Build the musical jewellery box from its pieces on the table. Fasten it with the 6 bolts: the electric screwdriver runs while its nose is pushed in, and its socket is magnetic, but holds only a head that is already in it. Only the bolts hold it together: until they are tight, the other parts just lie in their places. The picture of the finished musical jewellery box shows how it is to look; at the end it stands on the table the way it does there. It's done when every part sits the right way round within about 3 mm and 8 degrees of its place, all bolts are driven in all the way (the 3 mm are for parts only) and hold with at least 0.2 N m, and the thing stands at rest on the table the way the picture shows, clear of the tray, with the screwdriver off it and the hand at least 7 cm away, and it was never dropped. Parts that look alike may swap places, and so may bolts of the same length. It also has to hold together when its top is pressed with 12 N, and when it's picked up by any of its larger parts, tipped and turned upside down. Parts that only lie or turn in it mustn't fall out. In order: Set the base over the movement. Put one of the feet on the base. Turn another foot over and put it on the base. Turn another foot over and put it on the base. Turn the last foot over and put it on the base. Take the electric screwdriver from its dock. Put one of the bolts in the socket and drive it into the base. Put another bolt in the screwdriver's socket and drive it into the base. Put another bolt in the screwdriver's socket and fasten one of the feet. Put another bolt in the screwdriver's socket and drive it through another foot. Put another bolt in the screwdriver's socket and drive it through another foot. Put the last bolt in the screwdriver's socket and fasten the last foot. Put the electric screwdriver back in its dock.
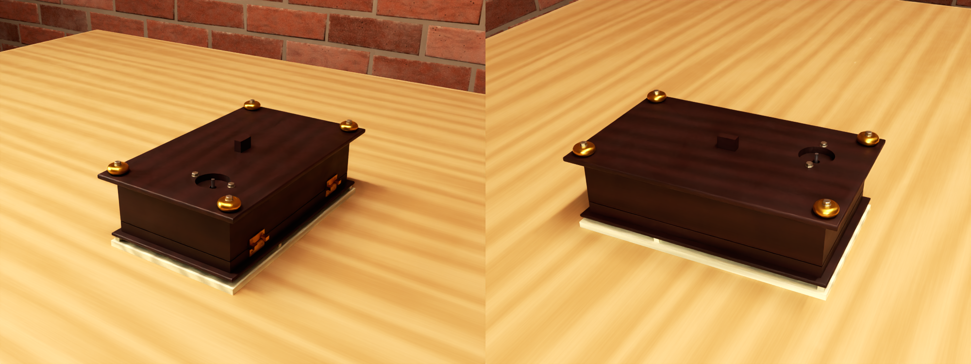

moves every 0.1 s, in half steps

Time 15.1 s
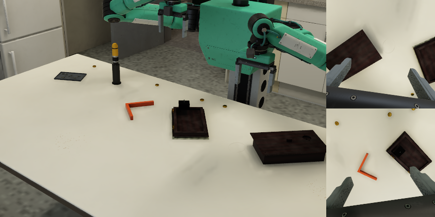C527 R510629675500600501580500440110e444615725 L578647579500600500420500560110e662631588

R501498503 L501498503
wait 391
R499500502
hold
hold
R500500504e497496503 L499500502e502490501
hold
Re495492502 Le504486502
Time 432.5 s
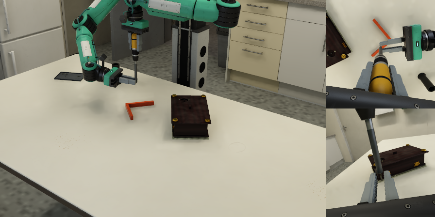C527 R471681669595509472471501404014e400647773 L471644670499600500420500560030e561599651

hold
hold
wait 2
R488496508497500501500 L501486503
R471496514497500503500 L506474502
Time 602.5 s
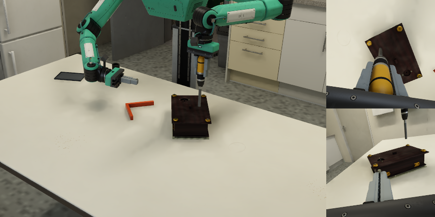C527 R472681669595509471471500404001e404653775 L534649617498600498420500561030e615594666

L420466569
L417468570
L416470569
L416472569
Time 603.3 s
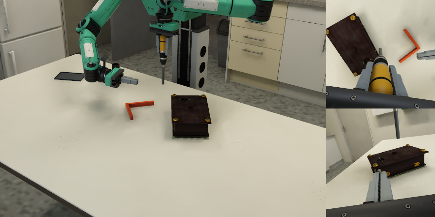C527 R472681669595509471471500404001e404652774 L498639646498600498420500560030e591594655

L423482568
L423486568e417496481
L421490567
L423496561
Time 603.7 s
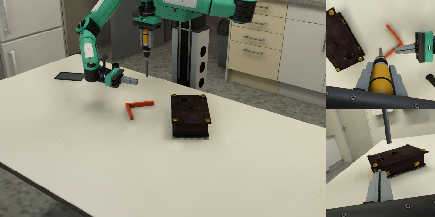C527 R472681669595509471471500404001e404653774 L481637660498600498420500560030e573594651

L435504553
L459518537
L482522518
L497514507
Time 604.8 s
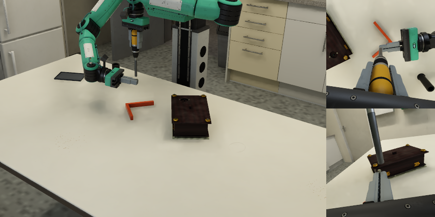C527 R472681669595509471471500404001e404653774 L471641668498600498420499560030e562597650

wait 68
L501502507
L506510511
L507512509
L506508507
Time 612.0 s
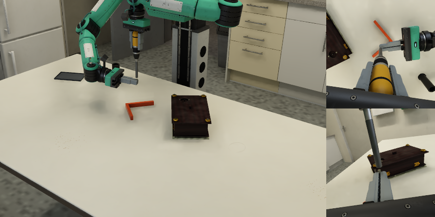C527 R472681669595509471471500404001e404653774 L472643669498600498420499560030e563598651

L502504505
L499502502
L499502502
L498504504
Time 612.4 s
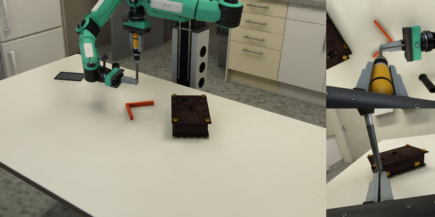C527 R472681669595509471471500404001e404653774 L472644669498600498420499560030e564599651

L498506504
L498508504
L498510504
hold
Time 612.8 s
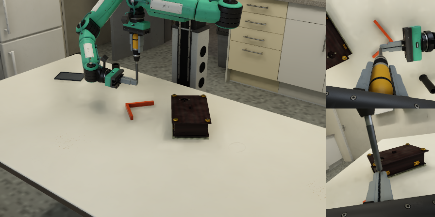C527 R472682669595510471471500404002e404653774 L472646669498600498420500560030e563599651

L501508503
L501508503
L501508503
hold
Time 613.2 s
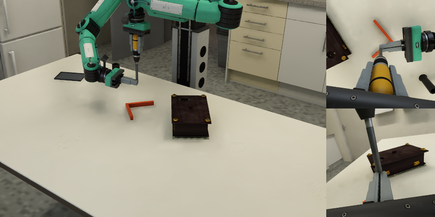C527 R472682669595510471471500404001e404653774 L472646669498600499420499560029e563600651

L501502503
L501498503
L501496503
L501494503
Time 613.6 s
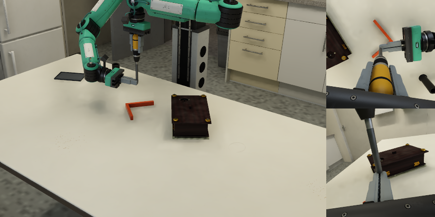C527 R472681669595510471471500404001e404653774 L472646669498600498420499560030e564600651

Le496492500
hold
L501498503
hold
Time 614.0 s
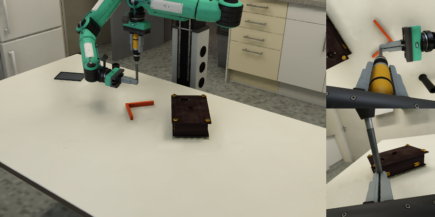C527 R472681669595509471471500404001e404652774 L472645669498600499420499560030e564598651

hold
hold
hold
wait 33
R498498504500500500514
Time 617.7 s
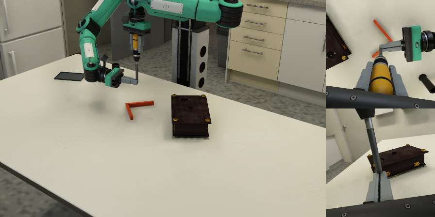C527 R472681669595509471471500404001e404652774 L472646669497600499420499560030e564599651

R498498504500500500512
hold
hold
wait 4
R496496505 L500492504
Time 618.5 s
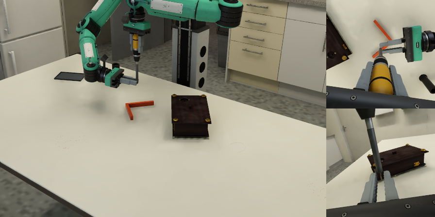C527 R472681669595509471471500404013e404652774 L472646669498600498420499560030e564599651

R481494510 L501478503
R462492519499500502500 L506468491
R441488532501500507500 L521466470
R428484544503500510500 L537470446
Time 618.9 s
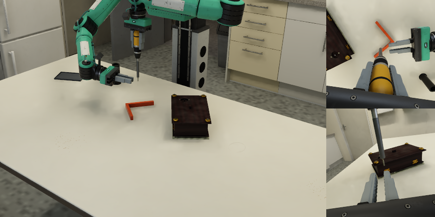C527 R464680673595512471471500404013e399651779 L474641666498600498420499561030e566596651

R421484550504500512500 L553480429
R418484553505500515500 L561490419
R416484557504498517500e439456549 L559498414
R416484558506498517500 L557502413e546494508
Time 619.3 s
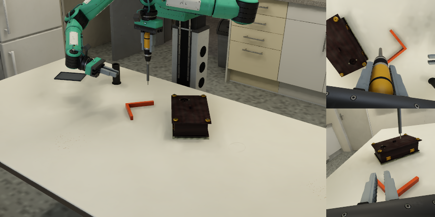C527 R446677684593523471471500404013e385643790 L486639648498600498420499561030e580595652

R414486558507500520500 L556502417
R414488558506500522500 L557500419
R418486557505498524500e461442542 L559508420
R418486557507498525500 L559518418
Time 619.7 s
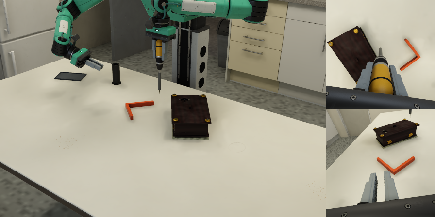C527 R428675696588539473471500404013e374632802 L498640629498600498420499561030e589594654

R418486553507500525500 L557522419
R417494555508500523500 L553526422
R415494556506498522500 L545530432
R413496560507498520500 L536536450
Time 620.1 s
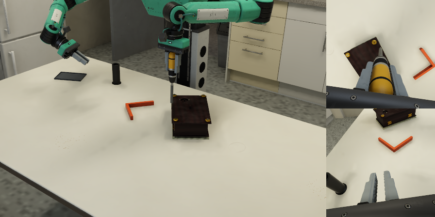C527 R409673708579556476471500404013e368622813 L510647612498600498420499561030e594596656

R414496562507500520500 L521536474
R412494561506500517500e486464540 L510528496
R413490560505500515500 L503514503
R415486554504500512500
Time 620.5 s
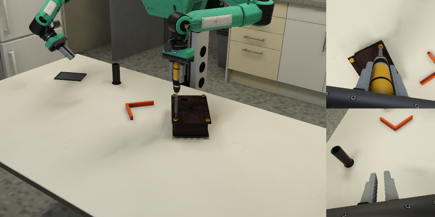C527 R390671721571567478470500404013e365614824 L513654608498600498420500560030e595598657

R421488552503500510500
R431492547
R451498536501498503500
R471502523
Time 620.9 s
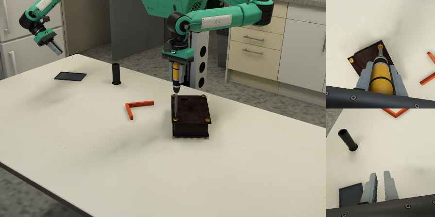C527 R376670730568570479470500404013e364611830 L513654608498600498420500560030e595598657

R487500510
hold
hold
hold
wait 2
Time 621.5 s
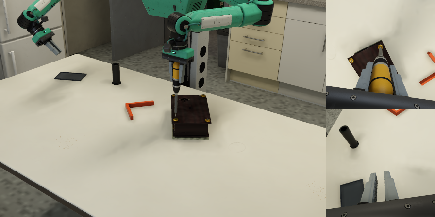C527 R373670732568570480471500404013e364611830 L513654608498600498420500560030e595598657

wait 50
L501498503
L503502503
L503504503
L503506503
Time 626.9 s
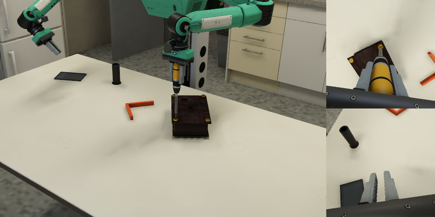C527 R373670732568570480471500404013e364611830 L513655608498600498420500560030e595599657

L501504503
L501504503
L501502503
L501504503
